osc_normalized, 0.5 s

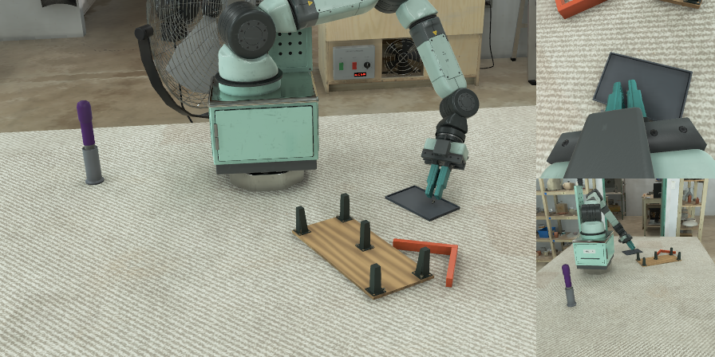R 204 383 30, 61 -37 -70, -52 -86 0, 11. Camera 1819 -7 840, -91 0 -42, 3 100 -4

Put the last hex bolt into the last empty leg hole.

[-0.016, 0.006, -0.051, -0.104, -0.155, -0.005, 0.78]
